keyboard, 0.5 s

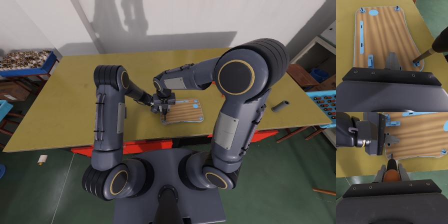R -19 560 354, -1 100 2, 100 0 9, 34. L -4 692 421, 76 63 -13, -17 0 -99, 0. Base. Camera 718, 0 86 51, 100 0 0

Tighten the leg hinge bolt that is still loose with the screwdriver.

R> d2 f1 w1 x10 L> z4
